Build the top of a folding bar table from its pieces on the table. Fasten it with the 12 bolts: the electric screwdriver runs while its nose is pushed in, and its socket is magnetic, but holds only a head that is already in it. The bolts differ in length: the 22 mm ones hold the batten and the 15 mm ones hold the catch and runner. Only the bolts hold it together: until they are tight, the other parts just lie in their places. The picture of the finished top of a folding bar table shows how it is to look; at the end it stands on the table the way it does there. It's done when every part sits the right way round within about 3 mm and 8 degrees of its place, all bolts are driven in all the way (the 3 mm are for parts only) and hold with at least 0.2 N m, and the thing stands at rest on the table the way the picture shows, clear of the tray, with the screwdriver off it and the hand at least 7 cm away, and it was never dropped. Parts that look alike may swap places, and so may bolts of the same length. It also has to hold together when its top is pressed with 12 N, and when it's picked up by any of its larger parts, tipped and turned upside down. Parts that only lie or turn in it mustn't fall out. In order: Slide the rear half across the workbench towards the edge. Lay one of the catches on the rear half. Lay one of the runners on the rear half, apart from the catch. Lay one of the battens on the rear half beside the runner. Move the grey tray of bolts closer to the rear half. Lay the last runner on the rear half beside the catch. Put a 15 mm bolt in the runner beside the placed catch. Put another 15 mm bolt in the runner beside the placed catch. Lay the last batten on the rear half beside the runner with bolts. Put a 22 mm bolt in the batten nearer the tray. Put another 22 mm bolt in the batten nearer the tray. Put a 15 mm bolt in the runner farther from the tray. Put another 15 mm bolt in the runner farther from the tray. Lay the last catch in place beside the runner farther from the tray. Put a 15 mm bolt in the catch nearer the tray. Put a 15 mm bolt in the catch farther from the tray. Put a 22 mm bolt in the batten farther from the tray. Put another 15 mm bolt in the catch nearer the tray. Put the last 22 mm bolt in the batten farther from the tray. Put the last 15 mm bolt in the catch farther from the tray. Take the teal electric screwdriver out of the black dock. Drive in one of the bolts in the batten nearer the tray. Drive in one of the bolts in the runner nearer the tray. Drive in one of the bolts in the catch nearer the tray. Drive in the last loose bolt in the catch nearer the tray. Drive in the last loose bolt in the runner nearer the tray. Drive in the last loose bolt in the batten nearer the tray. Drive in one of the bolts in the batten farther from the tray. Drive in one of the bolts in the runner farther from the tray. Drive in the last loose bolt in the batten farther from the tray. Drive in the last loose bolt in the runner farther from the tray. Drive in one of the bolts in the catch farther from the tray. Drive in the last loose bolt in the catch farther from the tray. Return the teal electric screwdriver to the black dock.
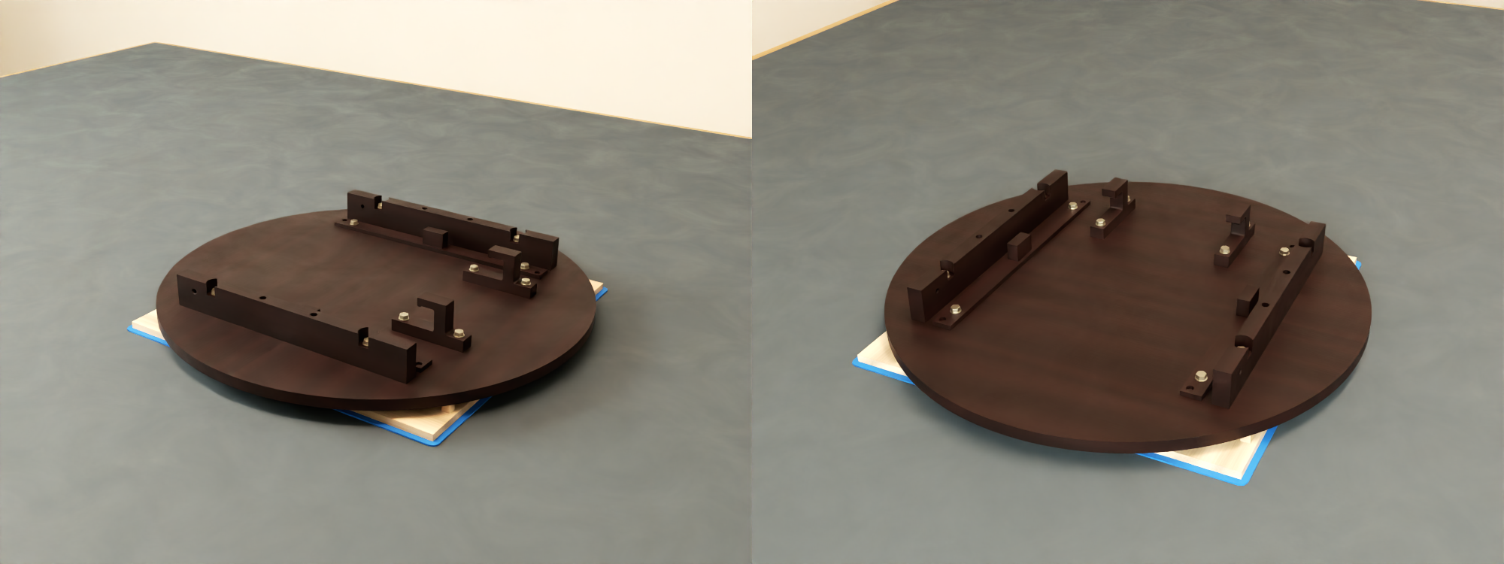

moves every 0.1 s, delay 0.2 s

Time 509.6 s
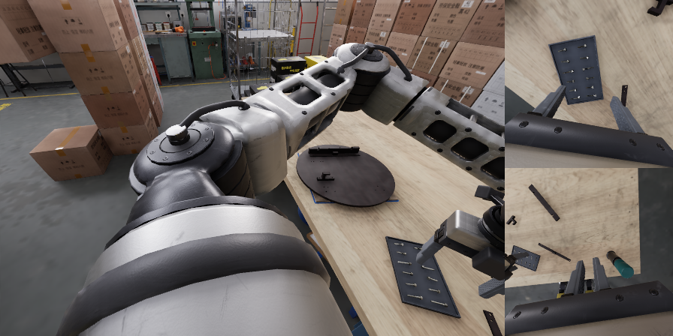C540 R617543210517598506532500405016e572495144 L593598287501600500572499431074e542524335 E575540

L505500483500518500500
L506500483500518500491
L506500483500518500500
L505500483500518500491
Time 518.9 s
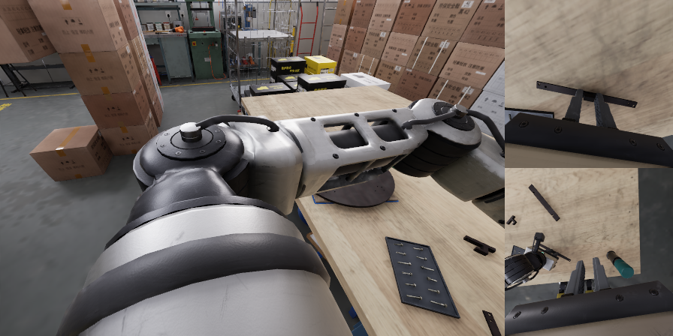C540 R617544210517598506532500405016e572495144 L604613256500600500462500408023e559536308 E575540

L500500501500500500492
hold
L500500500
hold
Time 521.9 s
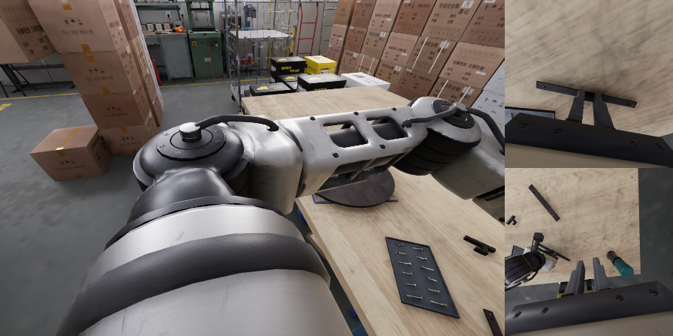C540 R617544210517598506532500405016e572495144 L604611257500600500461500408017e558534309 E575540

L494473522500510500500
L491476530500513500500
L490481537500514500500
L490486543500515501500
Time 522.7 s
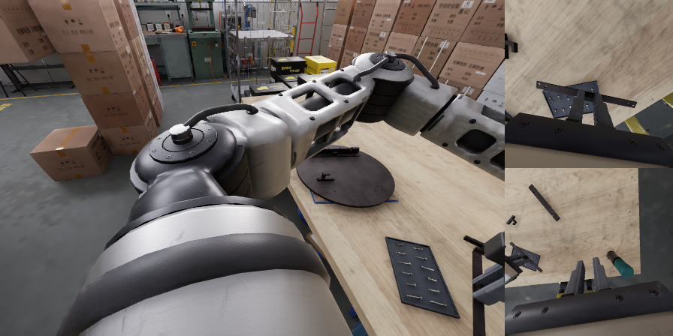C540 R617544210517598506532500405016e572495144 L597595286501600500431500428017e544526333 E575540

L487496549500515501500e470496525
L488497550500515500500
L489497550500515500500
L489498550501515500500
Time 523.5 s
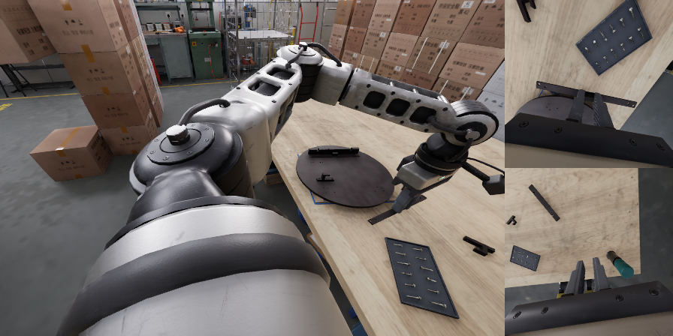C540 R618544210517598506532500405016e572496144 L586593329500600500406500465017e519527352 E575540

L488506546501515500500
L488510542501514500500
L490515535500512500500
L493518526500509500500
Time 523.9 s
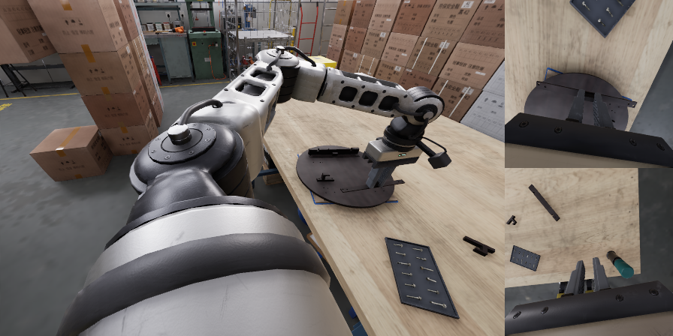C540 R617544210517598506532500405016e572496144 L581596349500600501401500487017e510529355 E575540

L496520517500506500500
L497517510501504500500e501502500
Re500502500 L498512505
L500507501e501500500
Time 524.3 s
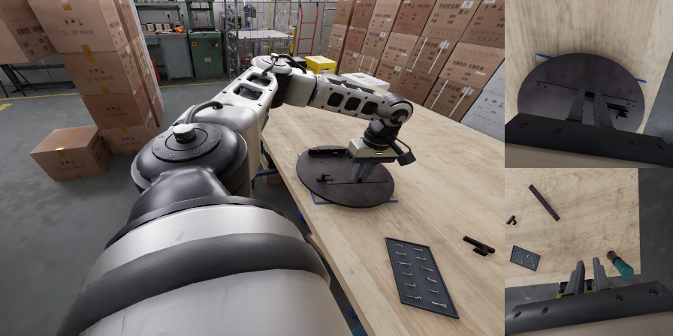C540 R617545210517598506532500405016e572496144 L579604357499600501400499497017e509532355 E575540

L500504500
hold
hold
hold
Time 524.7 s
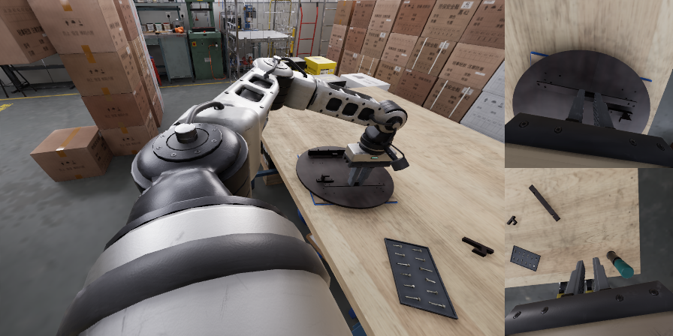C540 R618545210517598506532500405016e572496144 L579606358500600501400500498017e509532355 E575540

hold
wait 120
L500502500
L499505500499500500500
L499507500
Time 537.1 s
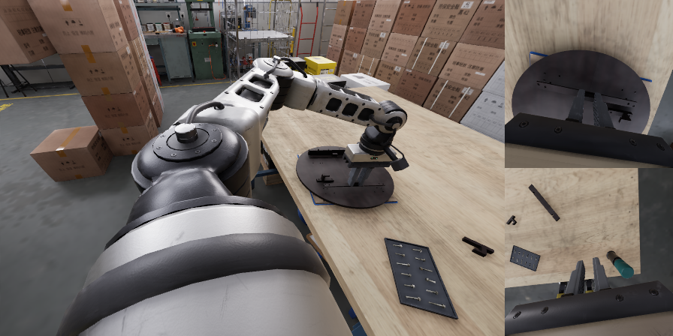C540 R617545210517598506532500405016e572496144 L579607358500600501400500498017e509532355 E575540

L499506500
L500504499
L500504499
hold
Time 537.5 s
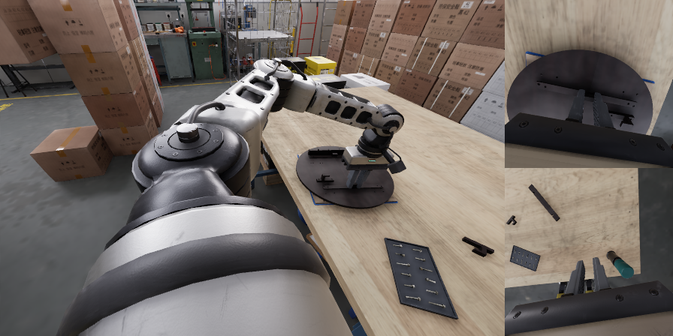C540 R617545210517598506532500405016e572496144 L578609358500600500400500498017e509533355 E575540

L500504500
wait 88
L500502500
L499500500
L499500499
hold
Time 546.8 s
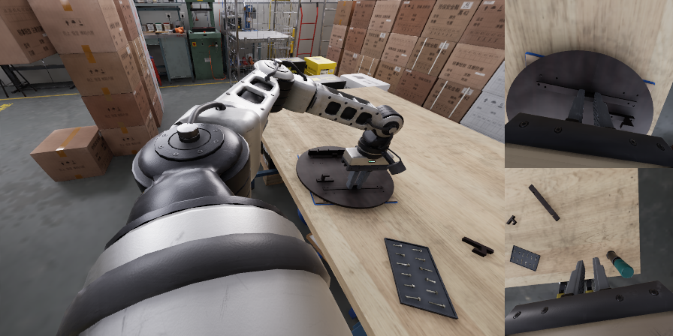C540 R618545210517598506532500405016e572496144 L579609357500600500400500497017e509533355 E575540

L500501499
L500503500
hold
hold
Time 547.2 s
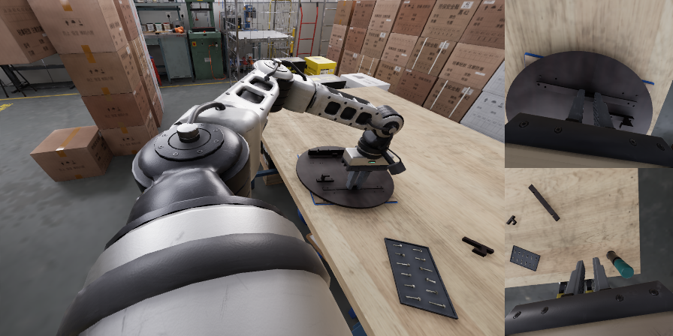C540 R618545210517598506532500405016e572496144 L578609357499600500400499498017e509534355 E575540

L500502500
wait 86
L499501500
L499501500500500500514
L500501500500500500507
L500500500
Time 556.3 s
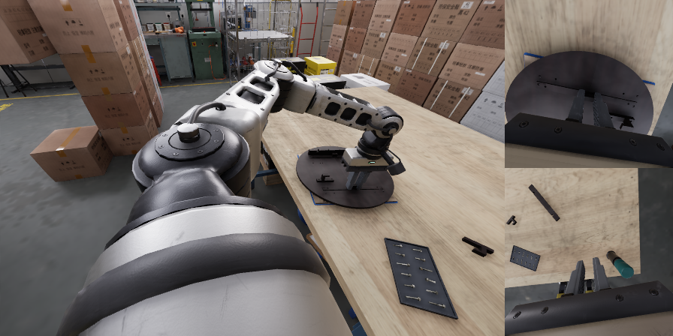C540 R617545210517598506532500405016e572496144 L578610357500600500400500498019e509534355 E575540

hold
hold
hold
hold
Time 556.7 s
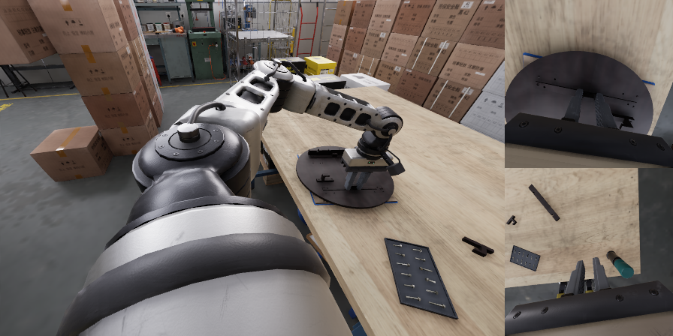C540 R617545210517598506532500405016e572496144 L578610357500600500400500498024e509534355 E575540

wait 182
L500499500
L500496500
L500492500
L500487500
L500481500
L501475499
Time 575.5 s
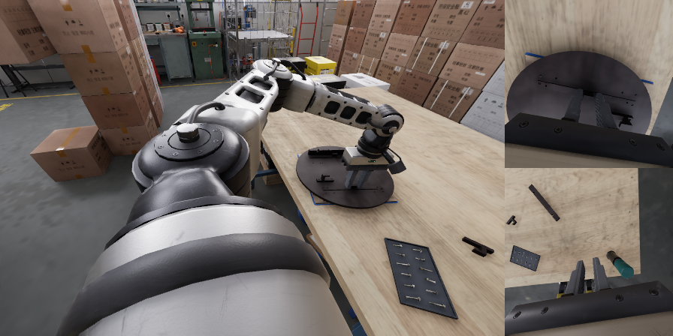C540 R617545210517598506532500405016e572496144 L578607357500600500400500498024e508533356 E575540

L501470499500500499500
L501462498500500497500
L500455494500500495500
L499452490501500495500
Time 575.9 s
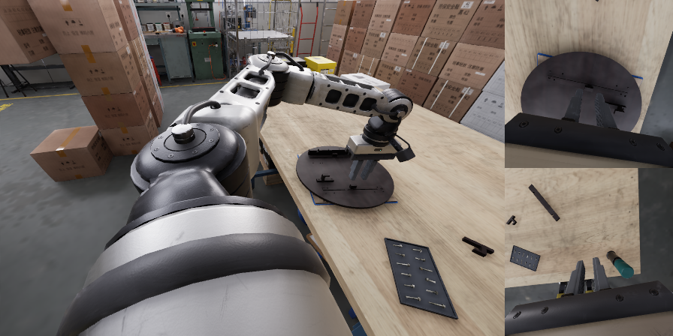C540 R617545210517598506532500405016e572496144 L578596357501600500400501498024e506529356 E575540

L499453485501500495500
L500455478500500494500e492487500
L501458471500500494500
L501463464500500494500
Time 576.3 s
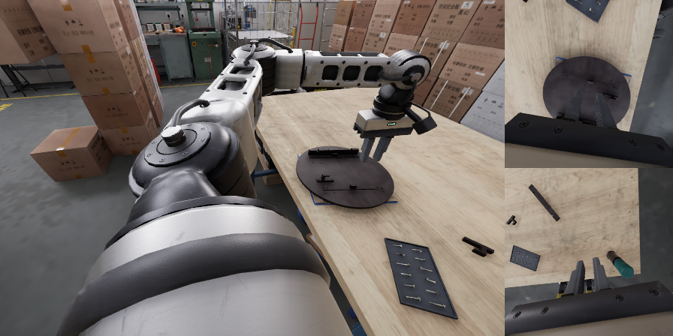C540 R618545210517598506532500405016e572496144 L578575352510600501400510498024e501524357 E575540

L501468459500500494500
L503472456500500494500
L505475454500500494500
L503478453500500494500
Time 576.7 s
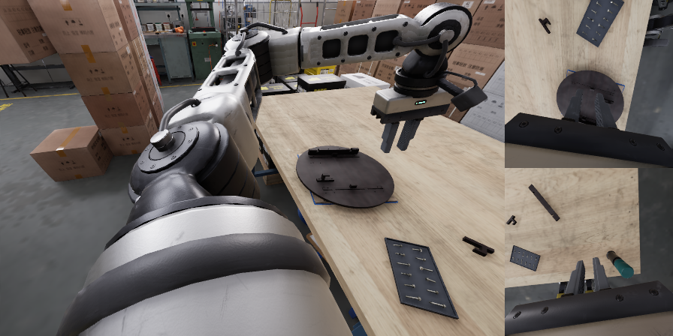C540 R618545210517598506532500405016e572496144 L578559335519598502402519498024e501520356 E575540

L501481452500501494500e514485494
L502482453500501494500
L502484456500500495500
L500487459500500495500
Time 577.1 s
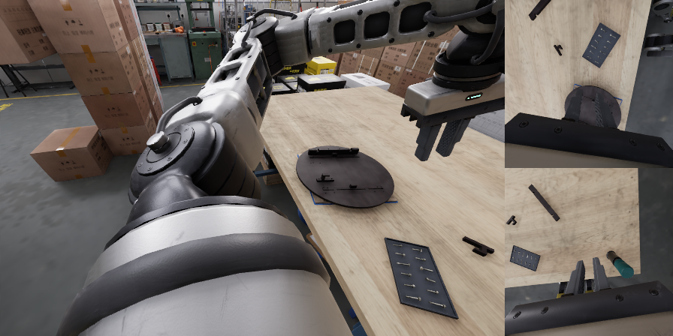C540 R618545210517598506532500405016e572496144 L579550315528596502404528498024e508514354 E575540

L498489462500500495500
L499493467500500496500
L501496474e513488490
L502499484500500499500
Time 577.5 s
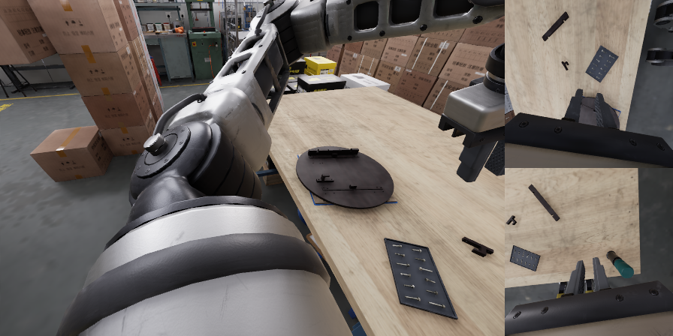C540 R618545210517598506532500405016e572496144 L579545297536593503407536498024e515509349 E575540

L501501492
hold
hold
hold
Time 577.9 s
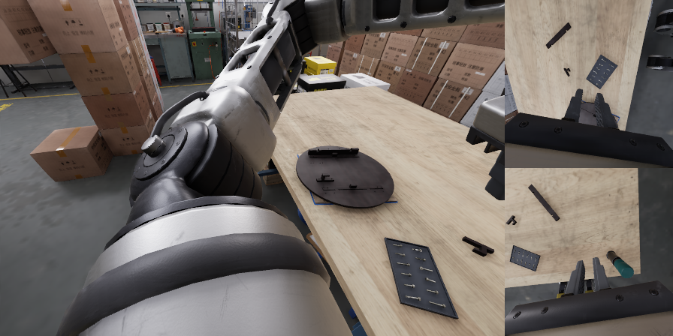C540 R618545210517598506532500405016e572496144 L579544291537593503407537498024e518506347 E575540

hold
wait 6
R500500502 L499500501 B500500506
R501500507500499500500 L496500505500499500500 B500500516
R501500514500497500500 L493500510500497499500 B500500527
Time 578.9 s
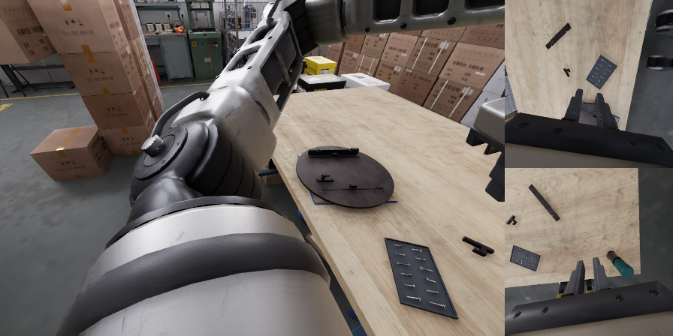C540 R618545210517598506532500405016e572496144 L579544291537593503407537498024e517507348 E575540

R501500519500495500500 L490500513500496499500 B500500538
R502500521500495500500 L489500514500495500500 B500500548
R502500521500496500500 L488500514500495501500 B500500557
R501500520500496500500 L489500513500496500500 B500500564
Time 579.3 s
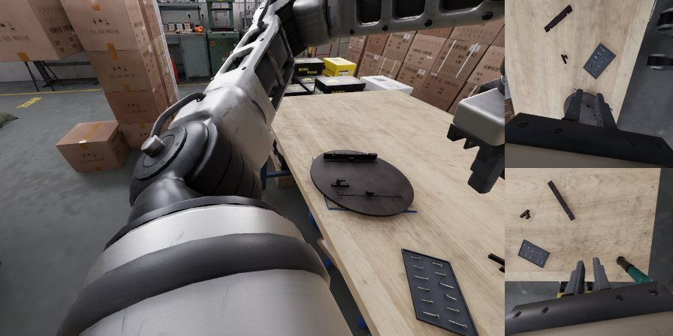C540 R618545217517598507538500407016e575495150 L575544296537593505408538493024e513508350 E575540

R500499517500496499500 L490500511500496500500 B500500570
R500500514500497499500 L491500509500497500500 B500500575
R500500511500497500500 L493500507500498500500 B500500578
R500500509 L495500505500498500500 B500500578
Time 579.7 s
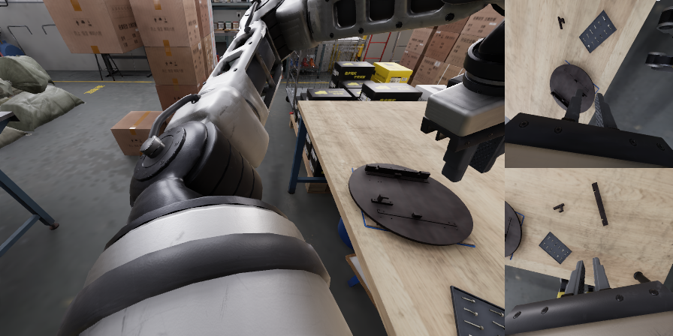C540 R619545225517598508543500410016e577495156 L571544301537593507408537488024e507510352 E575540

B500500577
B500500575
R500500497 L501500499 B500500571
R500500494500501500500 L503500497500501500500 B500500566
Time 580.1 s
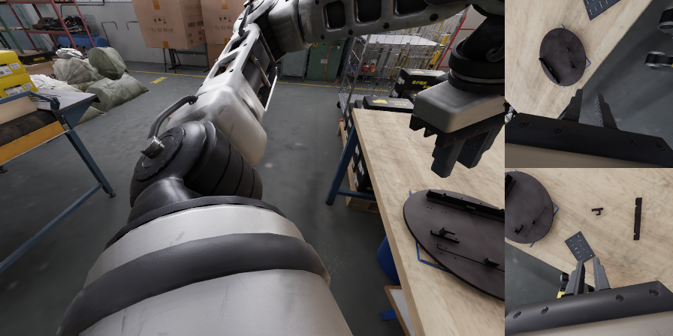C540 R619545227516598508544500410016e578495158 L570544303537593507408538486024e506511353 E575540

R500500491500502500500 L506500494500502500500 B500500559
R500500488500503500500 L508500492500503500500 B500500550
R500500484500503500500 L509500490500504500500 B500500540
R500500481500504500500 L510500488500504500500 B500500529
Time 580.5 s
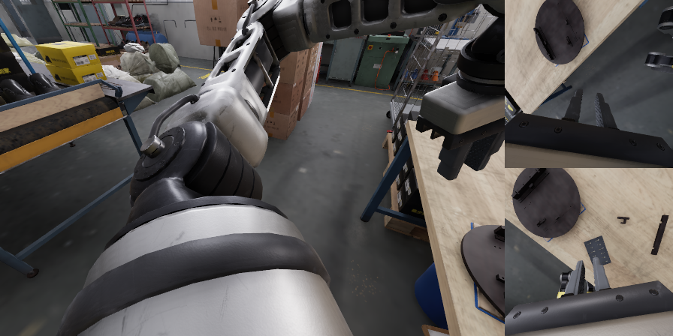C540 R619545224516598507542500409016e577495155 L572544300537593506408538488024e508510352 E575540

R499500479500505500500 L511500486500504500500 B500500518
R498500478500505500500e492499482 L512500485500505500500 B500500508
R498500479500504500500 L511500486500505500500
R499500484500504500500 L508500489501504500500
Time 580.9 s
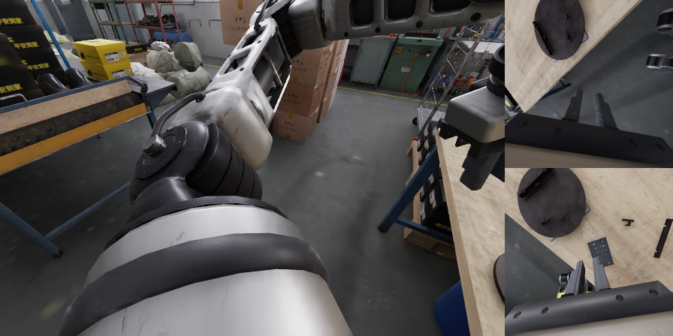C540 R618545215517598506536500407016e574496148 L577544295537593504407538495024e514509349 E575540

R499501490 L506500493
R499500495500501500500 L503500497500501500500
L501500499
Le498497500
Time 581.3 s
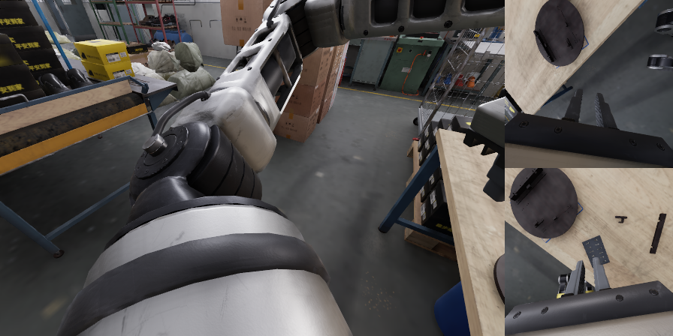C540 R617545210517598506532500405016e573496144 L579544291537593503407537498024e518508348 E575540

hold
hold
hold
R500500500 L500500500
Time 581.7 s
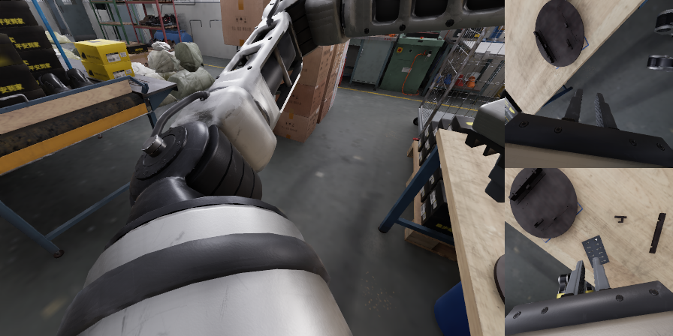C540 R617545210517598506532500405016e573496144 L579544291537593503407537499024e518507347 E575540

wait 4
E497500
E482500
E457500
E425500
E395500
E369500
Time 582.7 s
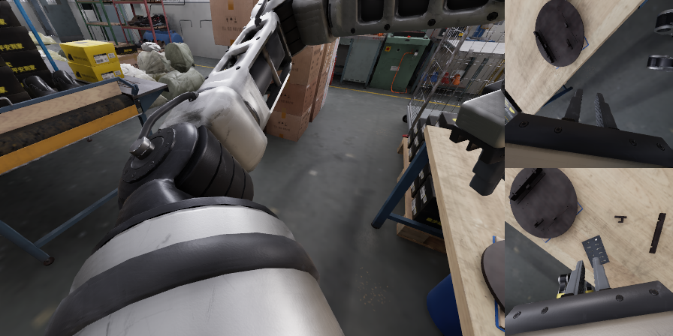C540 R619545222517598507542500409016e581496152 L573544299537593507408537489024e505507349 E569540

E351500
E341500
E340500
E348500
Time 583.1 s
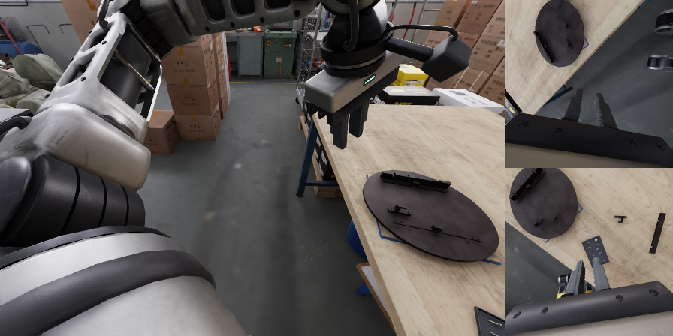C540 R604545287510598515584500445016e610496207 L524544327528593525428537442024e441507333 E537540

E365500
E389500
E419500
E452500
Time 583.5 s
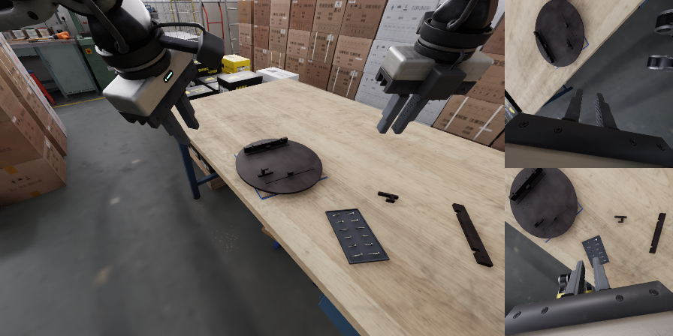C540 R549545338499598518600500507016e601496278 L460544322507593537478537410024e390507277 E500540

hold
hold
hold
hold
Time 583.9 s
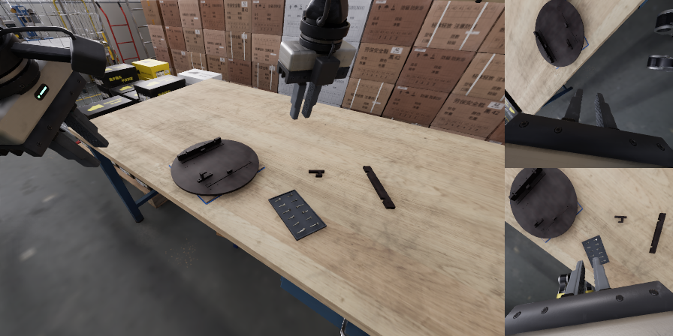C540 R524545346495598517596500528016e588496299 L441544312499593537498537407024e382507252 E487540

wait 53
R500497500
R500494499
R501492496498503502500
R503492494497506504500
